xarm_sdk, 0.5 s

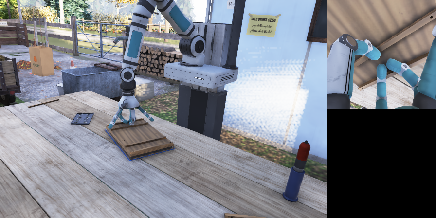R 447 -79 797, 3 10 -99, -31 -94 -11, 18, tips 0 -17 133, 113 -36 129, 10 14 133, -10 14 133, -112 -36 130. Base. Camera 1182 762 1293, -72 -61 -34, -66 75 5
arm.set_servo_cartesian([447.2, -79.4, 797.5, -174.0, 0.0, -18.3])
arm.set_gripper_position(97)
arm.move_thumb(0.0, -17.1, 132.7)
arm.move_index(112.7, -36.3, 129.2)
arm.move_middle(9.8, 13.8, 132.6)
arm.move_ring(-9.8, 13.8, 132.7)
arm.move_little(-112.5, -36.4, 129.6)
base.move(0.0, 0.0, 0.0)

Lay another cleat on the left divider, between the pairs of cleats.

arm.set_servo_cartesian([458.5, -41.5, 831.7, -178.5, -0.2, -18.3])
arm.set_gripper_position(119)
arm.move_thumb(0.0, -18.8, 133.2)
arm.move_index(112.9, -36.1, 129.0)
arm.move_middle(10.8, 15.8, 132.6)
arm.move_ring(-10.8, 15.8, 132.7)
arm.move_little(-111.9, -36.9, 130.2)
